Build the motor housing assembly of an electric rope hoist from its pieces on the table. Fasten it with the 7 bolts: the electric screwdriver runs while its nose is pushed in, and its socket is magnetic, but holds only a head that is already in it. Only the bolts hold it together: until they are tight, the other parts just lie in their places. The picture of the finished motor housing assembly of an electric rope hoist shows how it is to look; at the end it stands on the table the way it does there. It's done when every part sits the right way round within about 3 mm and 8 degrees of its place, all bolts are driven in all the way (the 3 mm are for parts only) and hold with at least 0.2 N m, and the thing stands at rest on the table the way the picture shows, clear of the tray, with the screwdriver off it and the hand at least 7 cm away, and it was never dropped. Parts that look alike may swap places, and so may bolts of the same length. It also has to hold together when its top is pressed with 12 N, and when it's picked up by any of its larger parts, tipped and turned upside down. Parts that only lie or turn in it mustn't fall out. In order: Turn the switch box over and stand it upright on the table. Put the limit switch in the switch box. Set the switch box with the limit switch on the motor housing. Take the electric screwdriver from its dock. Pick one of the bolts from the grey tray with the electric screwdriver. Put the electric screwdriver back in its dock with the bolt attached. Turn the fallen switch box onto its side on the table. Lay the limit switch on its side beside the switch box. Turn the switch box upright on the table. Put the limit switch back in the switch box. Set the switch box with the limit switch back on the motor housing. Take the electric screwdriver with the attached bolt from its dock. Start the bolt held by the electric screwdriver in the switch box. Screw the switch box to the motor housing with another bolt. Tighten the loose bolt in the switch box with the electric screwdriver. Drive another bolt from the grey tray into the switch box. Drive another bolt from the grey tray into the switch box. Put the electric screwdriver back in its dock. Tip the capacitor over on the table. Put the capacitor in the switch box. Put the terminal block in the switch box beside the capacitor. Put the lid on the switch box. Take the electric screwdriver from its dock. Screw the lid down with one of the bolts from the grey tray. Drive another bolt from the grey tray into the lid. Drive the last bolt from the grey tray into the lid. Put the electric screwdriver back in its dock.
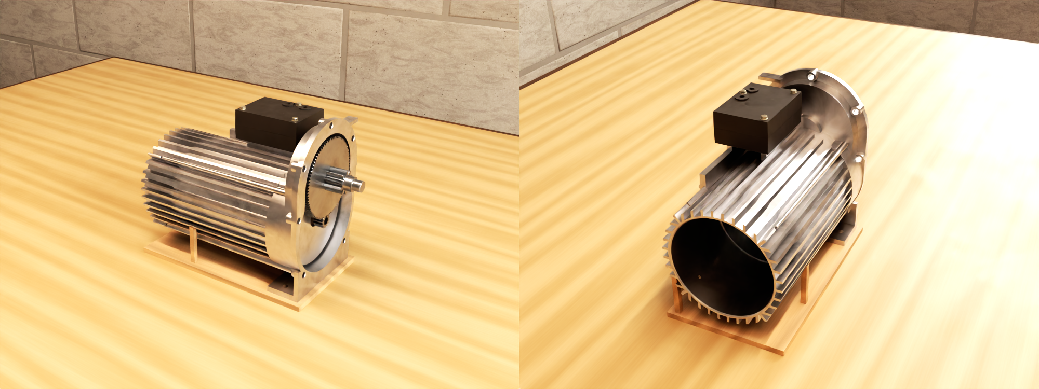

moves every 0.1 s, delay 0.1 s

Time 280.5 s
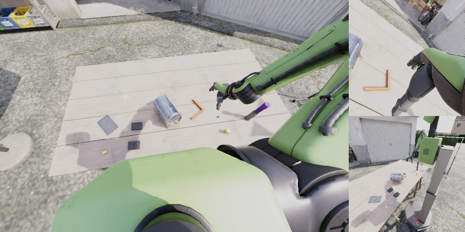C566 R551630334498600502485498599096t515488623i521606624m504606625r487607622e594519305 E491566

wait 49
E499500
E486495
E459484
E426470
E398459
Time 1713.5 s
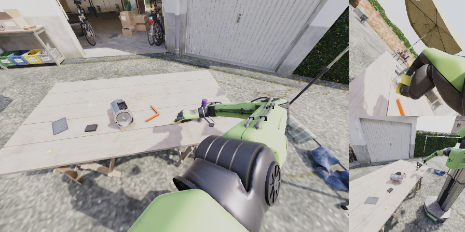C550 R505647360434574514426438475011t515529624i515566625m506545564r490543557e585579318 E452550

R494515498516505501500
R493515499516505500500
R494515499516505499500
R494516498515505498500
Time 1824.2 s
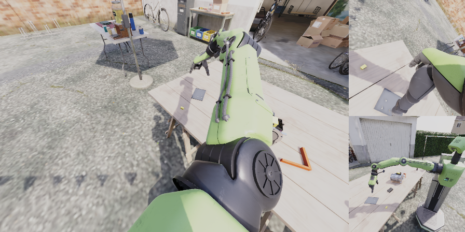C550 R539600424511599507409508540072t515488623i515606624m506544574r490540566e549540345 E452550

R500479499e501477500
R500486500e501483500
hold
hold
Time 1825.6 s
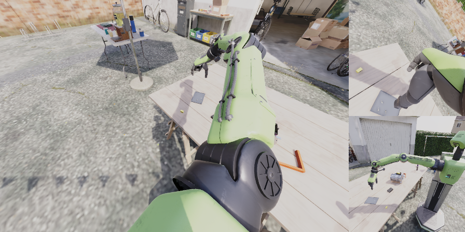C550 R540605425507599511410501543048t515503625i515589626m506544574r490540566e554539344 E452550

R495523498507507510500t500510500i500489500
R490522496506507510500t500509500i500490500
R487520494506507511500t500508500i500495500
R483518493506507511500t500499500
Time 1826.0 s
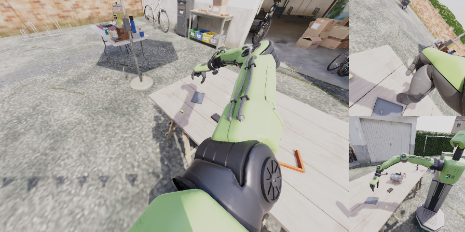C550 R537615424493598520416483552030t515514625i515575626m506544574r490540566e564543339 E452550

R478516492506507511500t501507499i501489498m500500499r500500499
R473513491505506511500t501519496i502478495m500500497r500500497
R469509491505506511500t502528492i503474491m500500497
R466505490505506511500t499498501i498510502m500500502r500500501
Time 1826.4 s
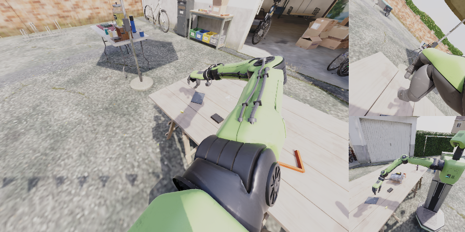C550 R527622422480593530426466558013t516524624i517561624m507544573r490540565e573552334 E452550

R464502489504506511500m500500502
R465499489504507510500m500500502
R467496490504508510500
R475495495504509509500t500498500
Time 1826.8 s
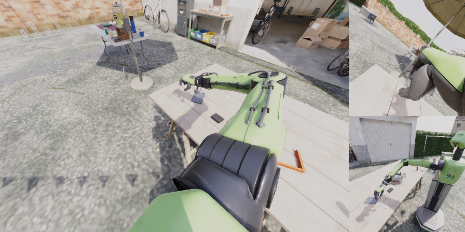C550 R511623418469587538439451562018t515524625i515570625m507544574r490540566e577562331 E452550

R487496502503512508500
R497498508502514507500
R506501512501516505500
R512505513500517503500
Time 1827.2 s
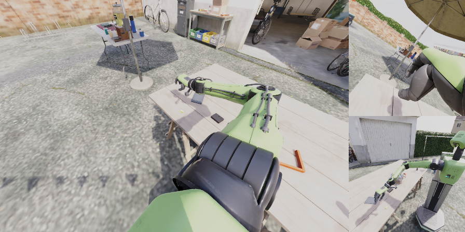C550 R504621419466581548457442569020t515522625i515571626m507544574r490540566e578573328 E452550

R516508513499517503500
R517510513498516502500
R517511511498516502500
R516512508497517502500
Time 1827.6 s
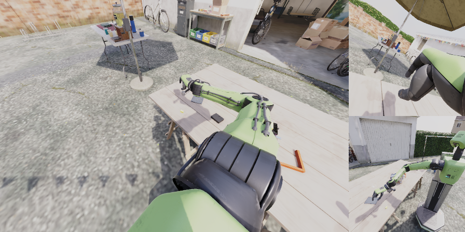C550 R511624425476581554479441578020t515522625i515571626m507544574r490540566e575583326 E452550

R515514506496517502500
R513515504495516502500
R512517501494516502500
R510518498493516501500
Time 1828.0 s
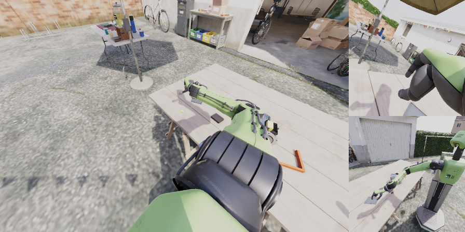C550 R518630428487583554502446584020t515522625i515571626m507544574r490540566e571591325 E452550

R507518496493515501500
R505518494492514502500
R503519491491514502500
R501520488490514501500
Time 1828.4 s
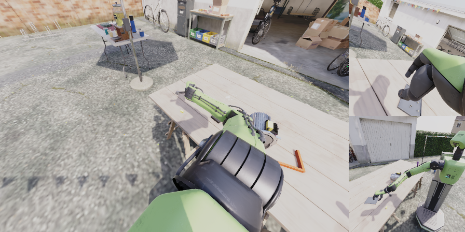C550 R522639426496589546523456587020t515522625i515571626m507544574r490540566e564600324 E452550

R498520487490514501500
R494520485489513502500
R490520482488512502500
R487519480487511501500
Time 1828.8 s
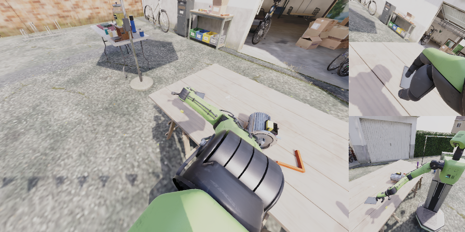C550 R522649420502595532543470586020t515522625i515571626m507544574r490540566e555606323 E452550

R485519479487510501500
R485516479488509502500
R486512482490507501500
R490507488493504501500
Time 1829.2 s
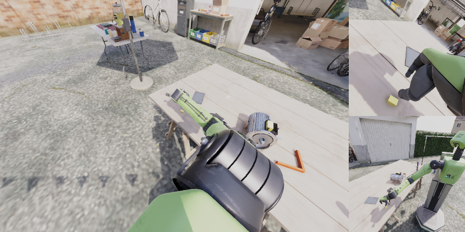C550 R516657411503599513556488582020t515522625i515571626m507544574r490540566e544612323 E452550

hold
R500500499
R500500500500500500500
hold
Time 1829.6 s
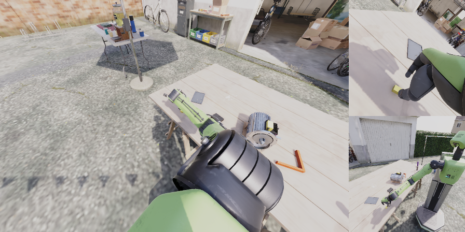C550 R513659408503600507560493580020t515522625i515571626m507544574r490540566e541613323 E452550

hold
R500504500
R500511499e500511500
R500515499e500517500
R499512500
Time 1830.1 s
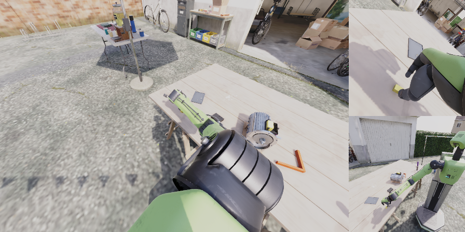C550 R513660408503600507560493580020t515522625i515571626m507544574r490540566e541613323 E452550

hold
hold
hold
hold
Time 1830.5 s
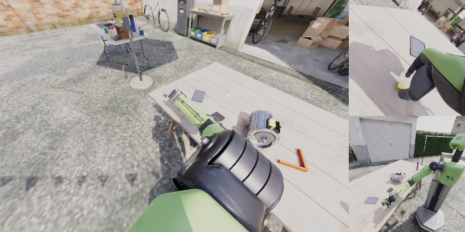C550 R513660408502600507559493580020t515522625i515571626m507544574r490540566e541613323 E452550

hold
hold
R500500500
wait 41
R500498500
R499490500500501499500
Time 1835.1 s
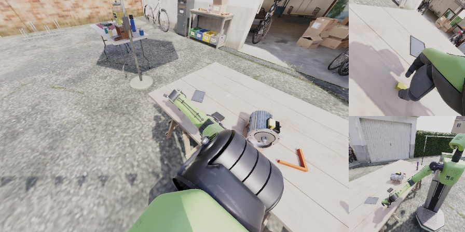C550 R513660408502600507559493580020t515522625i515571626m507544574r490540566e541613323 E452550

R498483500501502499500
R499487500
hold
hold
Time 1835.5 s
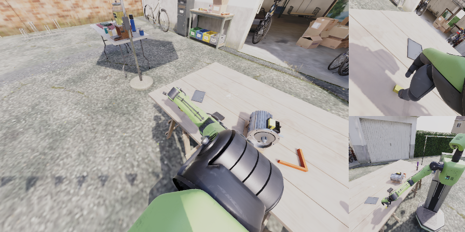C550 R513655408503600508561492579020t515522625i515571626m507544574r490540566e541612324 E452550

hold
hold
R499501499e500505501
R499507499e500510501
R500514500e500515501
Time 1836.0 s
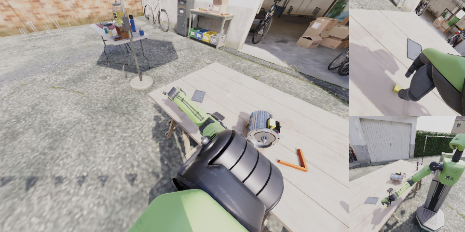C550 R513655407503600508561492579020t515522625i515571626m507544574r490540566e541612324 E452550

R500517501e500517501
R500515500e499516501
R499508500
hold
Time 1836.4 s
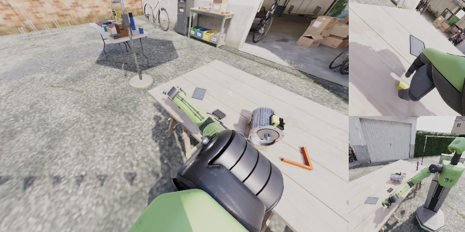C550 R513654407504600507561492579020t515522625i515571626m507544574r490540566e541612324 E452550

hold
hold
hold
R500500500
hold
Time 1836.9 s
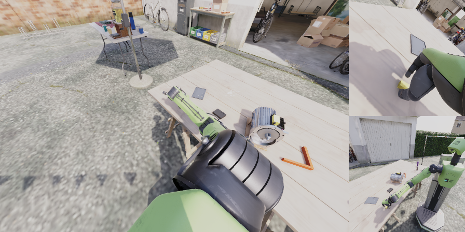C550 R513655407503600508561492579020t515522625i515571626m507544574r490540566e541612324 E452550

R501502499
R501505498
R501506498
R500506499499500500500
hold
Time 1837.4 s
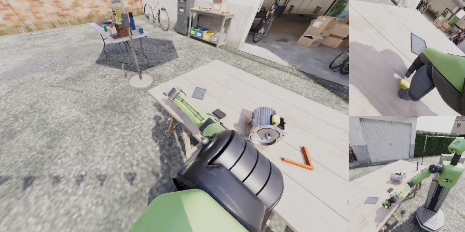C550 R513656407503600508561492579020t515522625i515571626m507544574r490540566e541612323 E452550

hold
R500500500
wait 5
R501500499
hold
hold
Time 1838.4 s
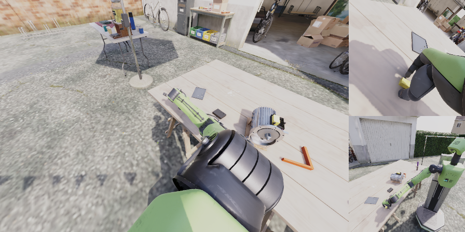C550 R513657407503600507561493579020t515522625i515571626m507544574r490540566e541612323 E452550

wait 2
Rt500506500i500494500
hold
Rt500506500i500494500
Rt500501500
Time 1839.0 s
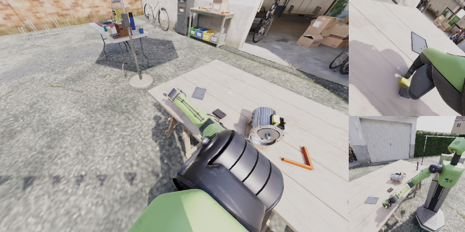C550 R513657407503600507561493579013t515527625i515566626m507544574r490540566e541612323 E452550

Rt500505499i501494499m500500499r500500499
Rt501509498i502491498m500500497r500500497
Ri501492498
Rt500499501i499503501m500500502r500500502
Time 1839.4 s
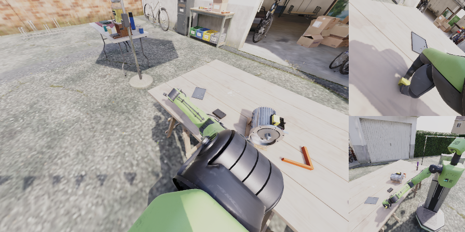C550 R513657407503600507561493579003t515533624i516559625m507544572r490540564e541612323 E452550

Rm500500502
Rt499498501i499504501m500500502
Rt500499500i500501500
Rt500505500i501495500
Rt500507500i501494500
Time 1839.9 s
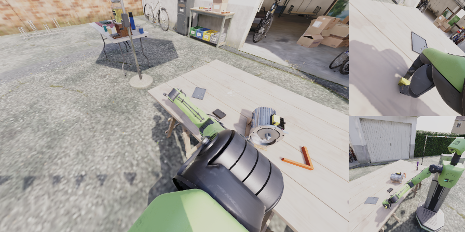C550 R513657407503600507561493579007t515531625i515563626m507544574r490540566e541612323 E452550

Ri501494500
Rt500504499i500496499
Rt501508497i501492497m500500498r500500498
Rt501509496i501490496m500500497r500500497
Rt501511497i502489497m500500497
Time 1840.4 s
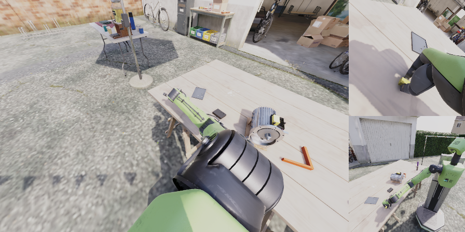C550 R513657407503600507561493579002t515535625i516559626m507544573r490540565e541612323 E452550

Rm500500497r500500497
Rm500500497r500500497
Rm500500497r500500497
Rm500500497r500500497
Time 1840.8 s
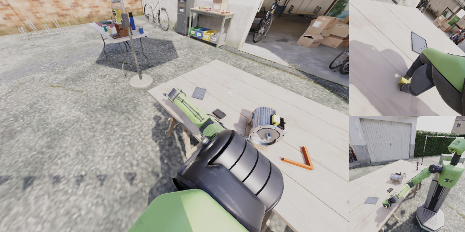C550 R513657407503600507561493579002t515535625i516559626m507544569r490540561e541612323 E452550

Rm500500497
Rm500500497r500501498
Rm500500497
Rm500501498r499501498
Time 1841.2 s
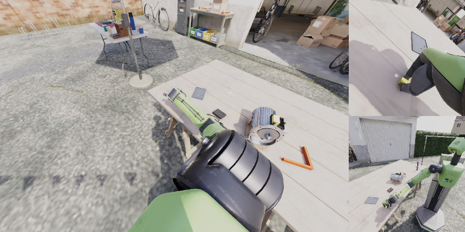C550 R513657407503600507561493579002t515535625i516559626m507544565r490541558e541612323 E452550

Rr499501499
Rr500501499
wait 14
Rt502510497
hold
hold
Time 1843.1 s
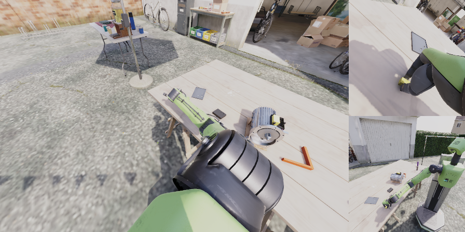C550 R513657407503600507561493579002t515535625i516559626m507545564r490542557e541612323 E452550

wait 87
Rt501510497
hold
hold
hold
hold
hold
hold
hold
hold
hold
hold
hold
hold
hold
hold
hold
hold
hold
hold
hold
hold
hold
hold
hold
hold
hold
hold
hold
hold
hold
hold
hold
hold
hold
hold
hold
hold
hold
hold
hold
hold
hold
hold
hold
hold
hold
hold
hold
hold
hold
hold
hold
hold
hold
hold
hold
hold
hold
hold
hold
hold
hold
hold
hold
hold
hold
hold
hold
hold
hold
hold
hold
hold
hold
hold
hold
hold
hold
hold
hold
hold
hold
hold
hold
hold
hold
hold
Rt502510497
hold
hold
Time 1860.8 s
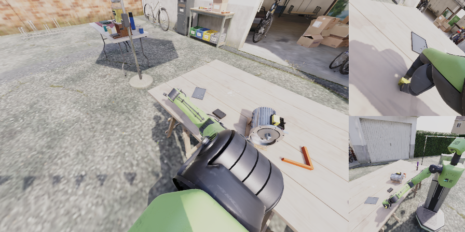C550 R513657407503600507561493579002t515535625i516559626m507545564r490542557e541612323 E452550

Rt501510497
hold
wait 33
Ri501489496
hold
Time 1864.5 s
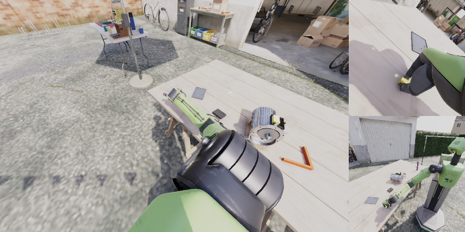C550 R513657407503600507561493579002t516535625i516559626m507545564r490542557e541612323 E452550

hold
Ri502490497
hold
hold
